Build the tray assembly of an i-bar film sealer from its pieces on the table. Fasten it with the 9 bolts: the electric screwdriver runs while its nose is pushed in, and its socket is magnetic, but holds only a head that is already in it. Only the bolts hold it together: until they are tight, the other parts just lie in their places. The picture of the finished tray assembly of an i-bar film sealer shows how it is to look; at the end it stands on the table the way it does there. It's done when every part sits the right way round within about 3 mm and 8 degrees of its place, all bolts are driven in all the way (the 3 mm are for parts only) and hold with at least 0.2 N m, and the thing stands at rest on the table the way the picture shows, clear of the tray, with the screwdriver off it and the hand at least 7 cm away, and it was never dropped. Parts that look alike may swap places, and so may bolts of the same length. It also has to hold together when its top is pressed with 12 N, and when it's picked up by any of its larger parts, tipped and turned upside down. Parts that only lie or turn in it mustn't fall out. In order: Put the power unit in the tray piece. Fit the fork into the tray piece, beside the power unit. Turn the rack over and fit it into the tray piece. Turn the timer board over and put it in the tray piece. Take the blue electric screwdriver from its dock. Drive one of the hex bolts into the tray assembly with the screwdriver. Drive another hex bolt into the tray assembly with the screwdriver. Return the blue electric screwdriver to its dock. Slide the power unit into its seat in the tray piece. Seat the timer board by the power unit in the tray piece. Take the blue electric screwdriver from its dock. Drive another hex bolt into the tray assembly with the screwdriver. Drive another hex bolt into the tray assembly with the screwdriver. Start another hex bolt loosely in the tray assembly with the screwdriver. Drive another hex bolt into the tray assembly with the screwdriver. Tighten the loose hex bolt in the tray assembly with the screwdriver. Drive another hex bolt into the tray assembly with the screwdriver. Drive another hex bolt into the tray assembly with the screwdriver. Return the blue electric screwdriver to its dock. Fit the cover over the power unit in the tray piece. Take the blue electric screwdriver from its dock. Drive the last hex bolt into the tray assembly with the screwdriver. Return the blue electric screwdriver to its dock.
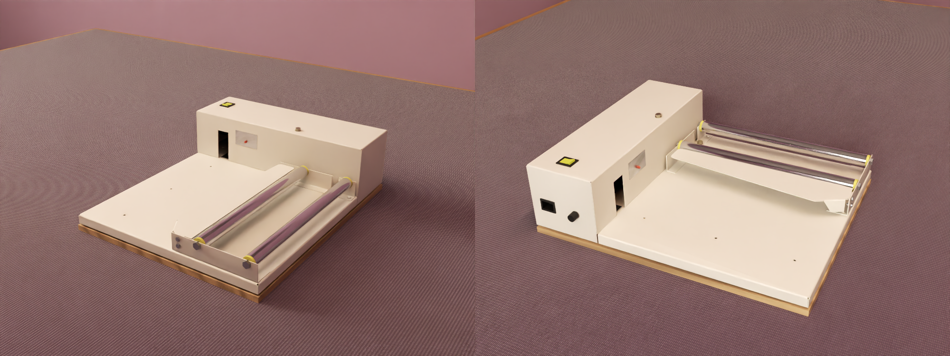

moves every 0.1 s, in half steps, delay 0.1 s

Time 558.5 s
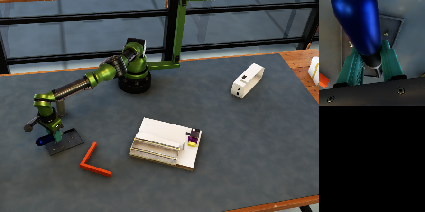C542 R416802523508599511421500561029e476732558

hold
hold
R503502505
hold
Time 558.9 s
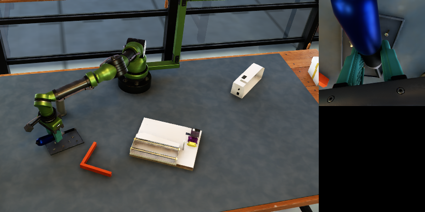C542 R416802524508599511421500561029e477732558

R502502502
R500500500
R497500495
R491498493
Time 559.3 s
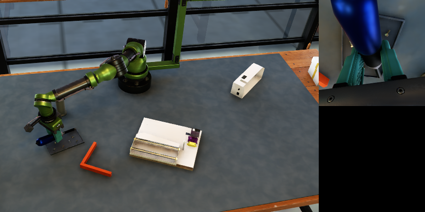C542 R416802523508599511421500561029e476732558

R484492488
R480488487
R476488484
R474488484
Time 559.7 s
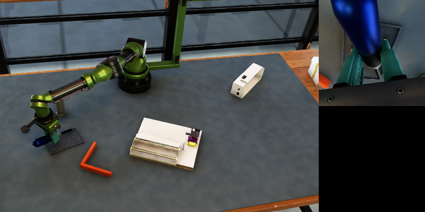C542 R412800521508599512421500561029e469735559

R478490487
R485492492
R492496497
hold
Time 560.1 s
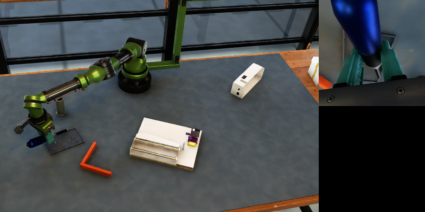C542 R408799519508599512421500561029e464738560

hold
hold
hold
hold
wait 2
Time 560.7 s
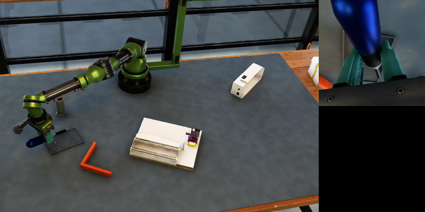C542 R408799518508599511421500561029e464738560

hold
hold
hold
hold
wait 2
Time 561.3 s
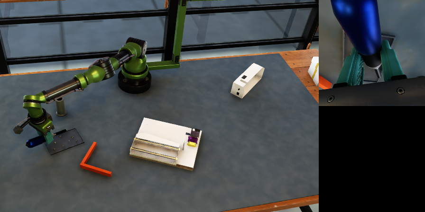C542 R408799518508599511421500561029e464738560

hold
hold
hold
hold
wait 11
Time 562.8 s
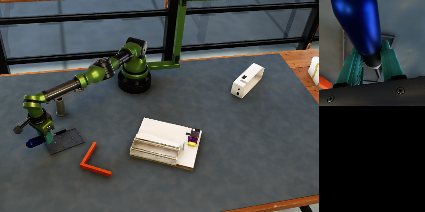C542 R408799518508599511421500561029e464738560

hold
hold
hold
hold
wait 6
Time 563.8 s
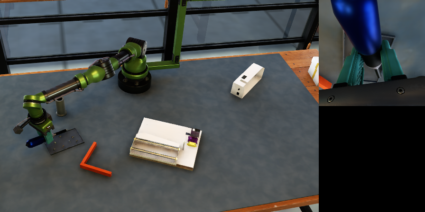C542 R408799518508599511421500561029e464738560

hold
hold
hold
hold
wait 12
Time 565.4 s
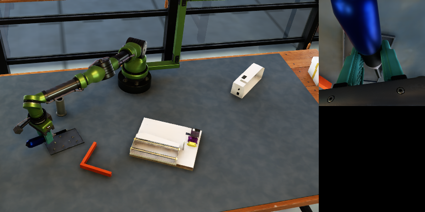C542 R408799518508599511421500561029e464738560

hold
hold
hold
hold
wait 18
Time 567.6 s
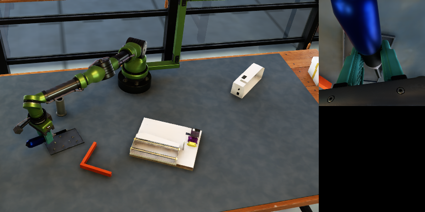C542 R408799518508599511421500561029e464738560

hold
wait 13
R500496500
R500488500500498500500
R504478501498496498500
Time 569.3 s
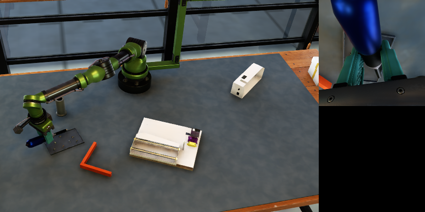C542 R408798519508599512420500560029e464737561

R518468503499492496500
R536462505499486492500
R556458506498476488500
R569458510496468483500
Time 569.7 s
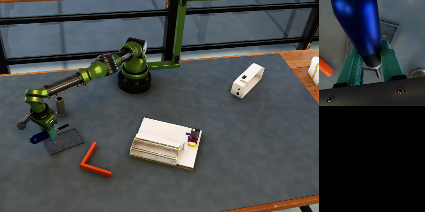C542 R415790520513599511414505551029e469730561

R583458512497462479500
R591460513495460477500e551450509
R596462510493458477500
R596464508491458477500
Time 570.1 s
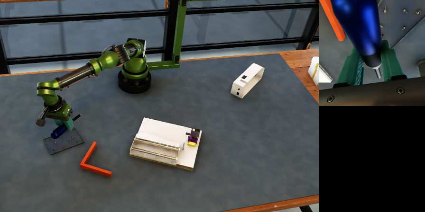C542 R435782522525596513405521523029e481718563

R598466508489458476500
R600468508490460474500
R602470510488460474500
R601470512485460476500
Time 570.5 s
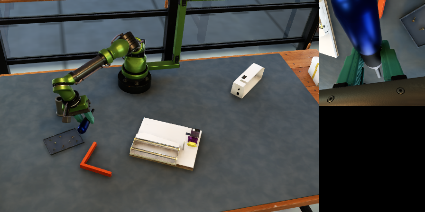C542 R456775525538592514408539491029e489707569

R599472512483460475500
R598474510482460473500
R597476512482460473500
R599476514479462475500
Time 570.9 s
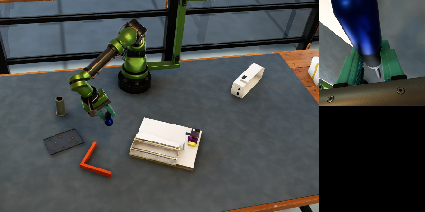C542 R478770527550585516425551459029e495698577

R599478514477464475500
R599480512478464473500
R600482510476464472500
R600482510473464474500
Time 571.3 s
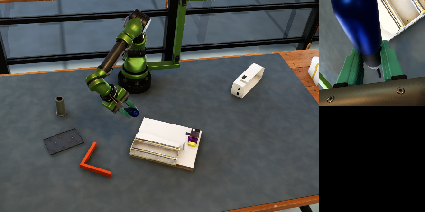C542 R500766531561577517451554432029e498693585

R599482512473466474500
R599486514471468474500
R597488514469470473500
R599488512470470471500
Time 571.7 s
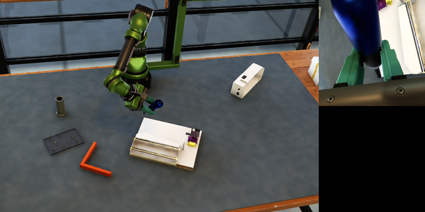C542 R522763534571568518481543412029e501689590

R597490512469472473500
R595492514467474473500
R593494511467474473500
R590498509467476475500
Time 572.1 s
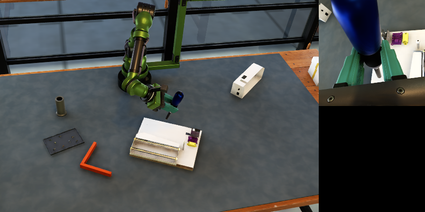C542 R543761536580557519508521403029e504689592

R578506509471482478500
R563516509476486482500
R542524506484490488500
R524530503491494493500
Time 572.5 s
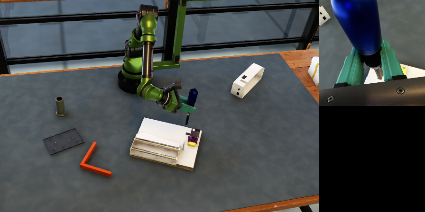C542 R558765538585549519521501402029e507690590

R508526499e512512484
R502520500
R500510500
hold
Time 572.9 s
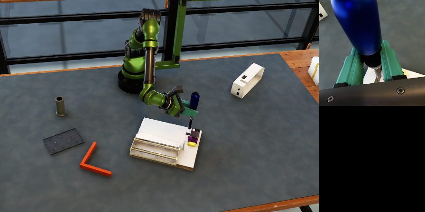C542 R559769539586548519522499402029e508692587

hold
hold
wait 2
R498500500500500498500
hold
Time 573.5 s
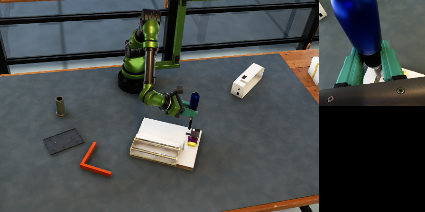C542 R559769538586548519522499402029e508692587

hold
R500498500
hold
hold
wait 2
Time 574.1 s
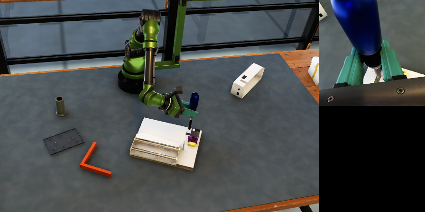C542 R559769538586547519522499402029e508692587

hold
hold
hold
hold
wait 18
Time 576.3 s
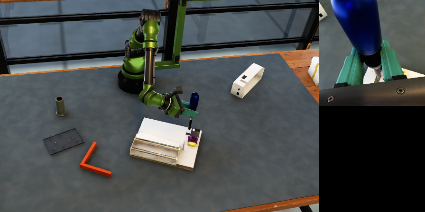C542 R559769538586547519522499402029e508692587

hold
hold
hold
hold
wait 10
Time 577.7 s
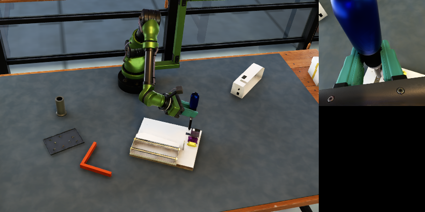C542 R559769538586547519522499402029e508692587

hold
hold
hold
hold
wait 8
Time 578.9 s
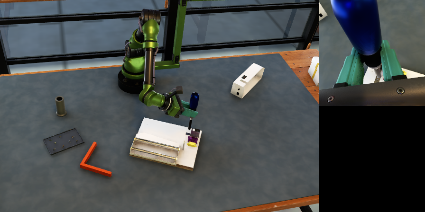C542 R559769538586547519522499402029e508692587

hold
hold
hold
hold
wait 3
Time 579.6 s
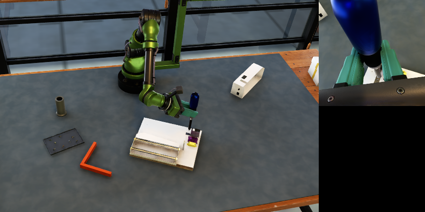C542 R559769538586547519522499402029e508692587

hold
hold
hold
hold
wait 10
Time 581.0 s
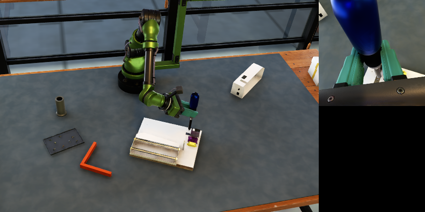C542 R559769538586547519522499402029e508692587

hold
hold
hold
hold
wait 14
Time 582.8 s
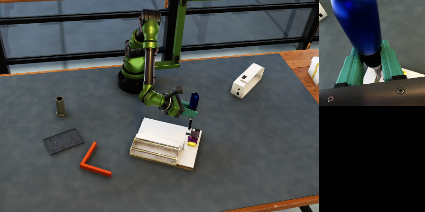C542 R559769538586547519522499402029e508692587

hold
hold
hold
hold
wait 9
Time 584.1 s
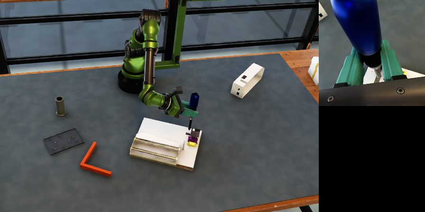C542 R559769538586547519522499402029e508692587

hold
hold
hold
hold
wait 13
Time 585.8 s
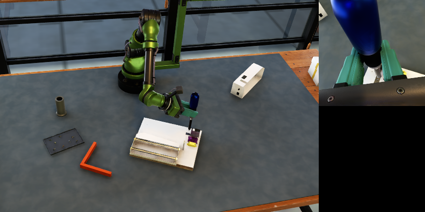C542 R559769538586547519522499402029e508692587

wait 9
R500500502
R499502508
R501504510
R501510510
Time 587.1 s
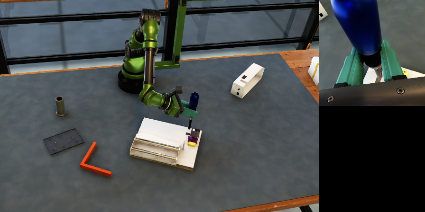C542 R559770540586547519522499402029e508692587

R499516508
R499520506
R500520502
R500520500
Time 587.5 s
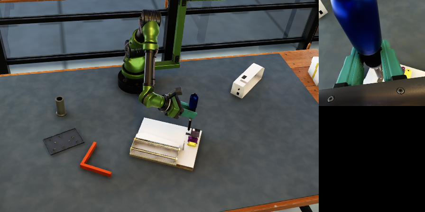C542 R559774541586547519522499402029e509693586

R500516500
R500510500
R498506500
R498504500
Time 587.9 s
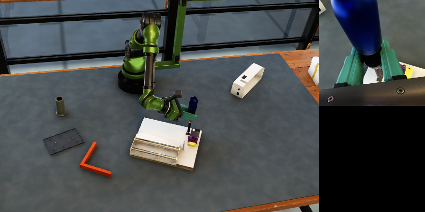C542 R559777541586547519522499402029e509694584

hold
R501500496
R503500496
R504500499
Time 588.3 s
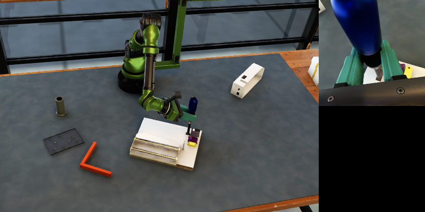C542 R559777541586547519522499402029e509695584

R504500503
R501500506
R497500506
R496498501
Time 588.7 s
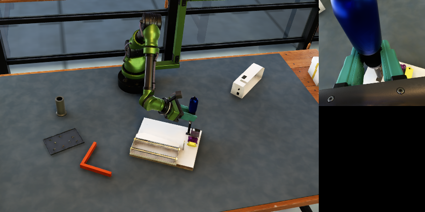C542 R559778541586547519522499402029e509695584

R496498497
R497500495
R501500496
R502500498
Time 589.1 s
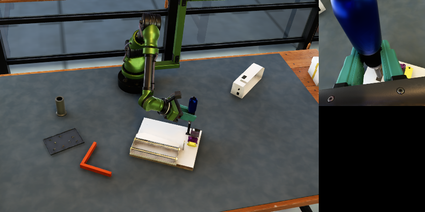C542 R559777541586547519522500402029e509695584

R504500501
R502500502
R502502502
R500502500
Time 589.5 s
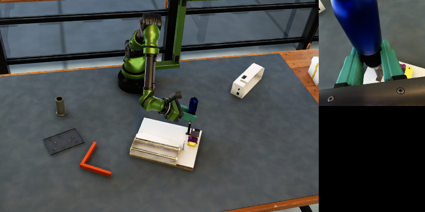C542 R559778541586547519522499402029e509695584

hold
hold
hold
hold
R500500500
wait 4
R498500498
R498502498
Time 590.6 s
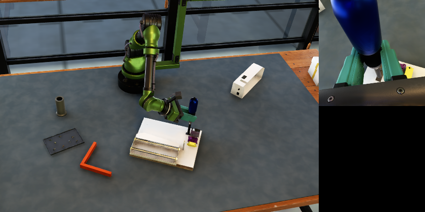C542 R559778541586547519522499402029e509695583

R500502500
R498500502
R498502502
hold
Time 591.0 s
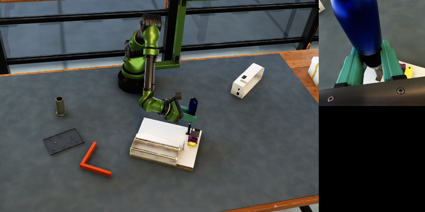C542 R559779541586547519522499402029e509695583

R498504500
hold
hold
hold
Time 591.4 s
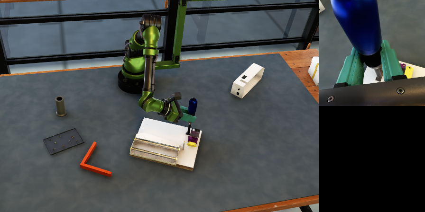C542 R559779541586546519522499402029e509696583

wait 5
R498506502
hold
R500506502
R500508502
R500510502
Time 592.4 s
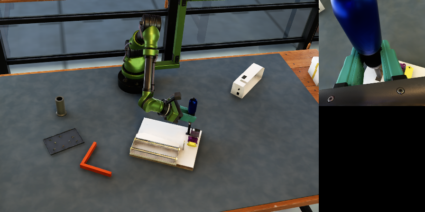C542 R559779541586547519522499402029e509696583

hold
R500508502
hold
R500508502
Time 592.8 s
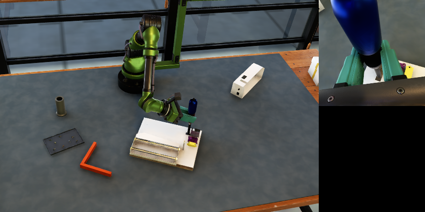C542 R559779541587547519522499402029e509696583

hold
R500508500
hold
hold
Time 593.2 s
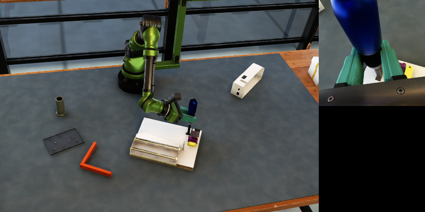C542 R559780541586547519522500402029e509696582

hold
R500508502
hold
hold
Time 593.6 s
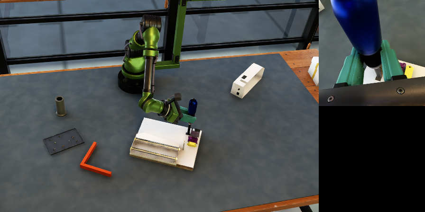C542 R559780541586547519522499402029e509696582

hold
hold
hold
hold
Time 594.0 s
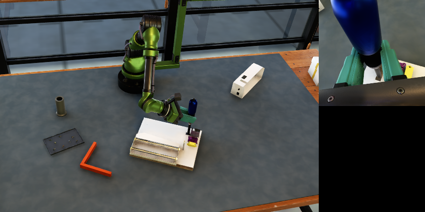C542 R559780541586547519522499402029e509696582

hold
R498508502
hold
hold
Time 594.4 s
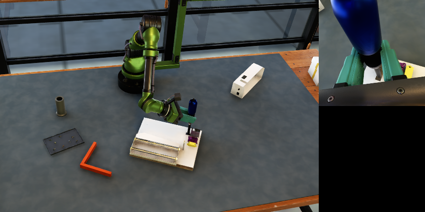C542 R559780541587546519522499402029e509696582

R500508502
hold
hold
R498508502
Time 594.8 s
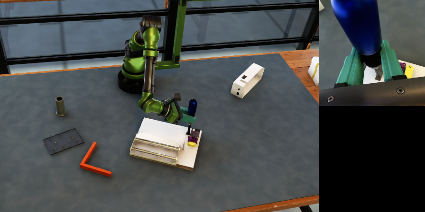C542 R559780541587546519522499402029e509696582

hold
hold
hold
hold
